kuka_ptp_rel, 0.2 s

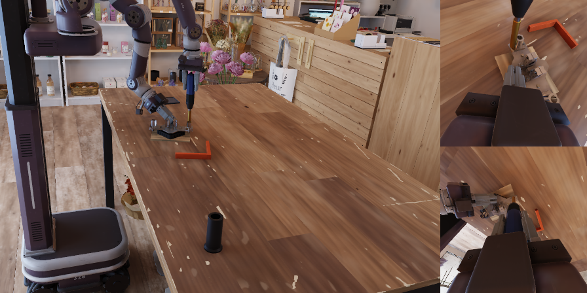R joints -4 41 32 82 5 23 -61, 476 -156 966, 2 3 -100, 87 -49 0, 35. L joints -35 84 29 77 -12 -65 -3, 415 -105 812, 55 -61 -57, -74 -67 0, 3. Torso joints 865. Base. Camera -12 -1694 1426, 35 85 -40, 93 -35 7

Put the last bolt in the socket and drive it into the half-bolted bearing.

R: GRIP(24.0)
L: GRIP(6.6)
